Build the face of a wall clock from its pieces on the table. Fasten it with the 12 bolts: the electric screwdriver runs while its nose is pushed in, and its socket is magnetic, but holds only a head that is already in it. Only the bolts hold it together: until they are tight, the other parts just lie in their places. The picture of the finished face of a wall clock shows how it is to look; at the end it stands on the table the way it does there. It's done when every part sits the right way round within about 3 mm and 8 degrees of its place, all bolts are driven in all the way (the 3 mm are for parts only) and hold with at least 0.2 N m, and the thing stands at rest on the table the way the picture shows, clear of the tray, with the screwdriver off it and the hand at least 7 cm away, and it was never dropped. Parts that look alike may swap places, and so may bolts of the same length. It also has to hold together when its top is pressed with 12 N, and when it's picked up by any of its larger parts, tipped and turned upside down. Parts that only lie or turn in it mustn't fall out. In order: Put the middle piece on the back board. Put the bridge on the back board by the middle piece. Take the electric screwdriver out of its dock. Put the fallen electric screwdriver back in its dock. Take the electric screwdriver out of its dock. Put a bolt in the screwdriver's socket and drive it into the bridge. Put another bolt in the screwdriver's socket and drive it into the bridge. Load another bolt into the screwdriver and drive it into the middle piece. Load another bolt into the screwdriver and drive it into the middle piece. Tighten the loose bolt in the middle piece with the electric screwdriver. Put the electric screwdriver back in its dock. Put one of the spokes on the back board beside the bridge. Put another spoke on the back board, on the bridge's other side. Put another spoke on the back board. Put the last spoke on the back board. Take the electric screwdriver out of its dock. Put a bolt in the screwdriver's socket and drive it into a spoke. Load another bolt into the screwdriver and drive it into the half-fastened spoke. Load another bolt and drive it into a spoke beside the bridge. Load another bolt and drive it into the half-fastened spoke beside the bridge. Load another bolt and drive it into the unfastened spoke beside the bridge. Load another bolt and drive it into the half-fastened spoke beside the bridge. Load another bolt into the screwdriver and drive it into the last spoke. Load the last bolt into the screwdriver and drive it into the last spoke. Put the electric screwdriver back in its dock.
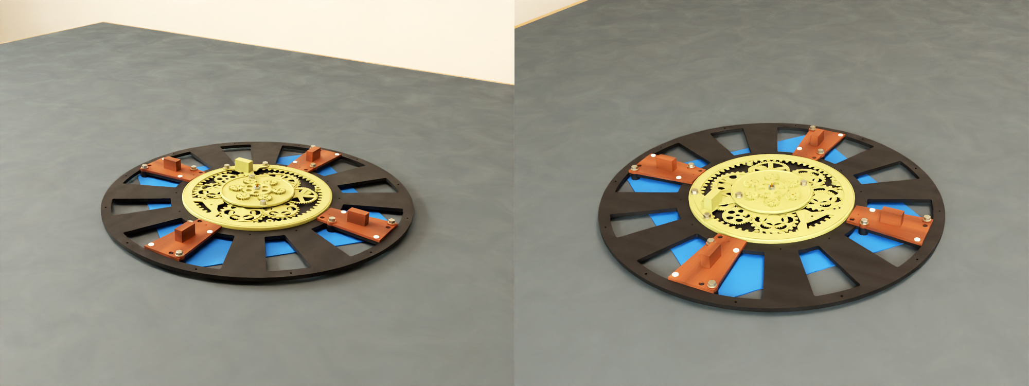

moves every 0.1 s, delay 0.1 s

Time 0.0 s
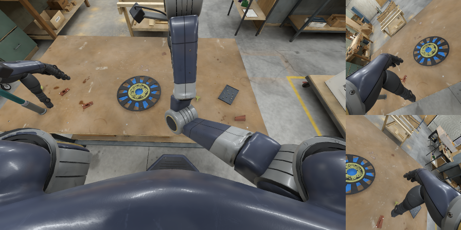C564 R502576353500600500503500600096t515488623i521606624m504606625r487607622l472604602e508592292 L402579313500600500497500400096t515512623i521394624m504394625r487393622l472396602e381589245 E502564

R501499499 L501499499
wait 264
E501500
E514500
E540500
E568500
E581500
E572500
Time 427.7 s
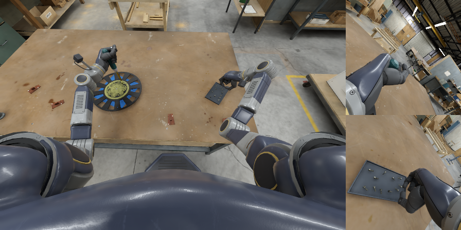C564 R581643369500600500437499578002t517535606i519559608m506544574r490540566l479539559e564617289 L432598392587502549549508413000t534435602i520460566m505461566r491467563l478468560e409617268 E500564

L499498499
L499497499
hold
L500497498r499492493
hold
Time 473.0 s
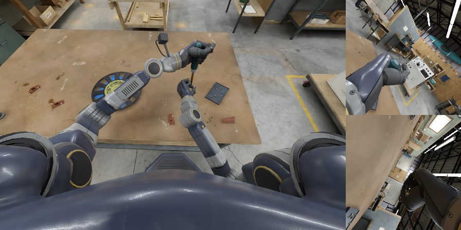C564 R525620356559521578420500561000t518542606i519554607m507545563r490543556l478542550e556630239 L540571348596501472472507404000t535435602i520459566m505461566r491467562l478468559e422603299 E500564

hold
hold
Ri503486489
hold
hold
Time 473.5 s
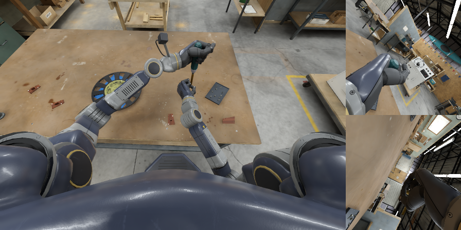C564 R525621356558521579419500559000t519542606i519554607m507545563r490543556l478542550e556630238 L539571348596501472472507404000t535435602i520459566m505461566r491467562l478468559e422603299 E500564

hold
Lm500495489
R500501499 Ll500492491
R500503499500502500500 Lr499491494
R499505497500508500500
R498504496500512500500
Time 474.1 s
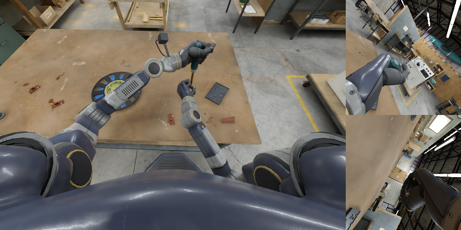C564 R525622355562521575423500563000t519542606i519554607m507545563r490543556l478542550e556630239 L540571348596501472472507404000t535435602i520459566m505461566r491467562l478468559e422603299 E500564

R499502496501513500500
R500500497501510500500
R500500498500505500500
R500500499500502500500
hold
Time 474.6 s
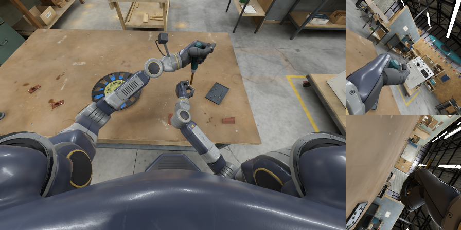C564 R525623354572521566433500574000t519542606i519554607m507545563r490543556l478542550e555630245 L540571348596501472472507404000t535435602i520459566m505461566r491467562l478468559e422603299 E500564

hold
hold
R500499499
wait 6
Ll500491491
hold
hold
hold
Lr499492493
hold
Rt501511494 Lm501495489
Li501494489
hold
hold
R500499499500498500500 Lm500495489
R500498500500496500500
